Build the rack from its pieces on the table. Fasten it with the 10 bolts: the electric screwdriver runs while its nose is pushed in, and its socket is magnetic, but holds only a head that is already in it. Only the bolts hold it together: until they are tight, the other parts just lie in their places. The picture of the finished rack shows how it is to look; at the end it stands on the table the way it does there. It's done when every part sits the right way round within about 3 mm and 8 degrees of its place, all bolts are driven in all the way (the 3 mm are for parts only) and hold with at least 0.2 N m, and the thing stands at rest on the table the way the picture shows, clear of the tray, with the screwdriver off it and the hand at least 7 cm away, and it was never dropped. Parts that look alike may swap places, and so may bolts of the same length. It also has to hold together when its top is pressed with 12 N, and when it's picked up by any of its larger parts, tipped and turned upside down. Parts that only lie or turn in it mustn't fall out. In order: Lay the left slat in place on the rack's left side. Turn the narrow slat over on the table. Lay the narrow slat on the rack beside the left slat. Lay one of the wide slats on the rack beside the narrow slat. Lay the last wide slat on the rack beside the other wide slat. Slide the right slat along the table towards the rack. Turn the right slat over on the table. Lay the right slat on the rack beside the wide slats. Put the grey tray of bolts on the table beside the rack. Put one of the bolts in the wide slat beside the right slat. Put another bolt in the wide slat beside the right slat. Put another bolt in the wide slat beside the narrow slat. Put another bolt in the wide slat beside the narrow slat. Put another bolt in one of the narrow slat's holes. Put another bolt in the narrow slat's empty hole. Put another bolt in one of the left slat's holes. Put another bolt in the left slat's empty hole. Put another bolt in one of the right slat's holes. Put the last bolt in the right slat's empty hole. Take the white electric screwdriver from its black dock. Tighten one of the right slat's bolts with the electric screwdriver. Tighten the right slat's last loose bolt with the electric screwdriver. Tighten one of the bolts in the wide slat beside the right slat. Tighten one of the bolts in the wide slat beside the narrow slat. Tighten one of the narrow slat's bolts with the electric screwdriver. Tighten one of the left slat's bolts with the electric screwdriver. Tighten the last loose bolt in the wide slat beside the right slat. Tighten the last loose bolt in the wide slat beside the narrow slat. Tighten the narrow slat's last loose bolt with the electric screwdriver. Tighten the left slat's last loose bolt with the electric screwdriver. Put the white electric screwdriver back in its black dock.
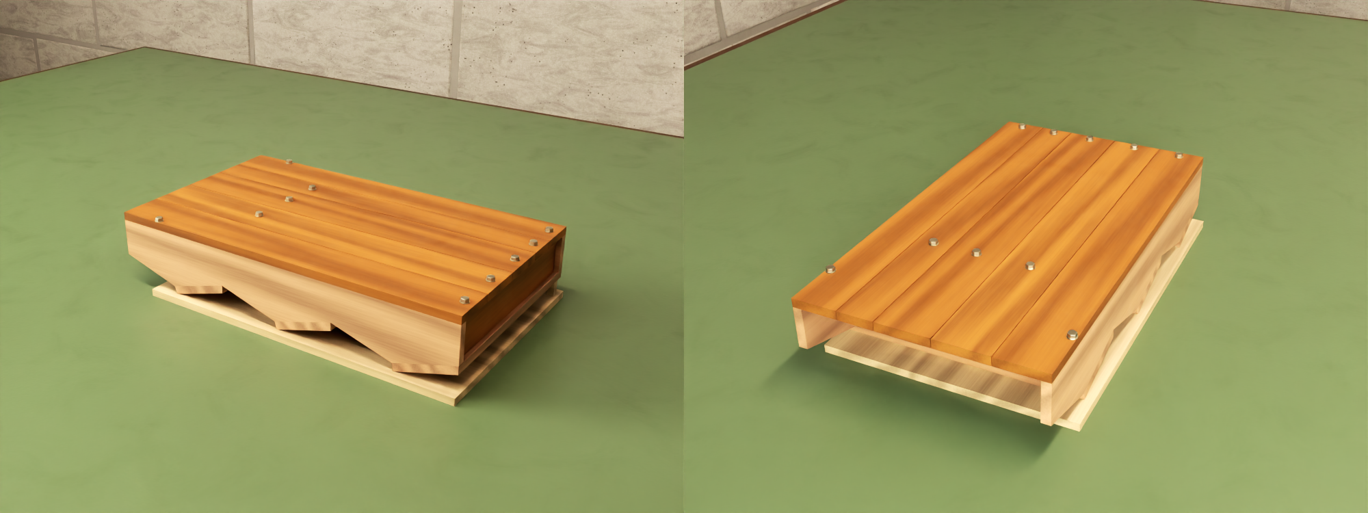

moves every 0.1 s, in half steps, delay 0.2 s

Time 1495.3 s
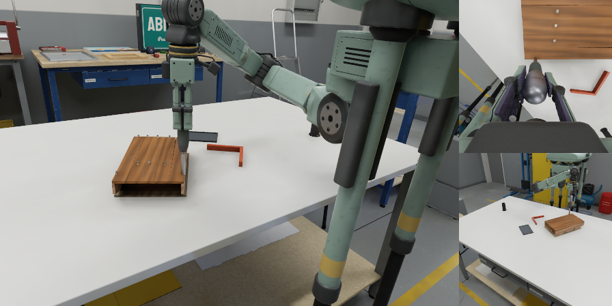C523 R475557437499600500491500600033e528537498

hold
hold
hold
hold
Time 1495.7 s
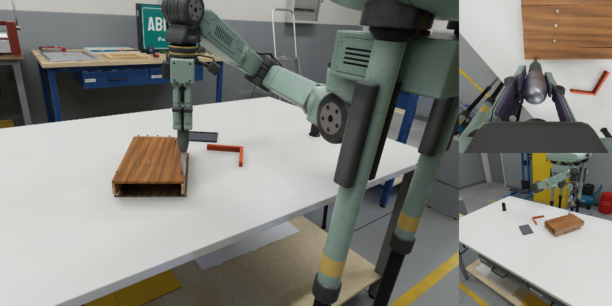C523 R475557437499600500491500600033e528537498

hold
hold
hold
hold
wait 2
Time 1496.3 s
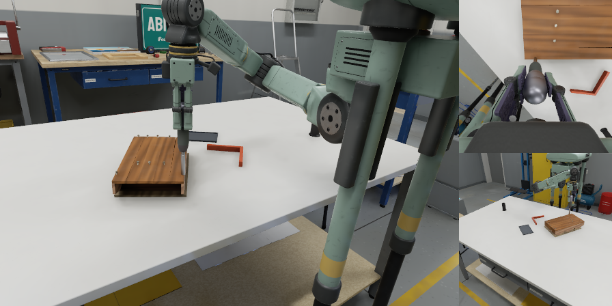C523 R475557437499600500491500600033e528537498

hold
hold
hold
hold
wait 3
